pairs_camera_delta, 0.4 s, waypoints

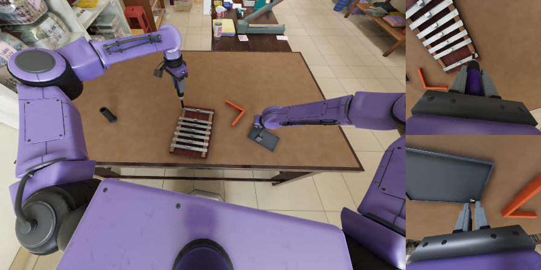R 302 -56 746, 12 6 99, -96 -25 13, 13. L -110 -225 647, 1 46 89, -69 -64 34, 31. Base. Camera 660, 0 -48 -88

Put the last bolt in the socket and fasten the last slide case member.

R: position x=+1 y=+7 z=+10 | L: position x=+0 y=+0 z=-1 grip=-10 | base forward=+0 left=+0 turn_left=+0.0
